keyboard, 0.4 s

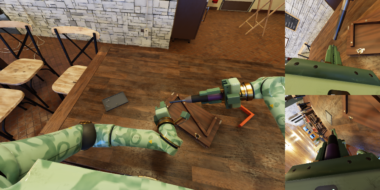R 258 404 296, -87 46 15, 38 84 -37, 33. L 99 489 315, 5 35 94, 41 85 -34, 2. Base. Camera 1393, 0 79 61, 100 0 0

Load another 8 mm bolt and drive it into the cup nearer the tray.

R> x10 L> d2 r1 s1 x1
